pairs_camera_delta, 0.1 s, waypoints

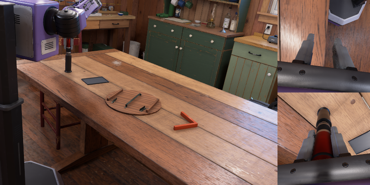R -453 -292 1791, -12 91 40, 98 3 21, 31. L -698 -306 1698, 16 98 8, -76 17 -63, 40. Base. Camera 639, 12 -92 -38

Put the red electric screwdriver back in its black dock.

R: position x=-1 y=+0 z=+0 rotation rx=-0.1 ry=-0.1 rz=+0.2 grip=+24 | L: position x=+0 y=+1 z=+0 rotation rx=+0.2 ry=-0.7 rz=-0.3 | base forward=+0 left=+0 turn_left=+0.0
